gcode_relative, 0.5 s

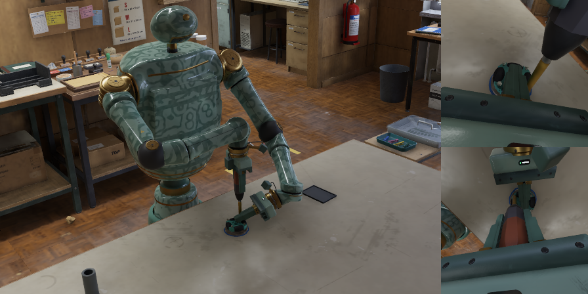R 418 4 914, 0 0 -100, 97 -26 0, 31. L 435 -21 805, -34 -88 -33, -93 36 -1, 0. Base. Camera 1682 -1003 1797, -73 54 -41, 61 79 -4

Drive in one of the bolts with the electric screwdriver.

T1 G91 G1 X0.0 Y0.0 Z0.0 A0.0 B0.0 C0.0 S21.4
T2 G91 G1 X0.0 Y0.0 Z0.0 A0.0 B0.0 C0.0 S0.3
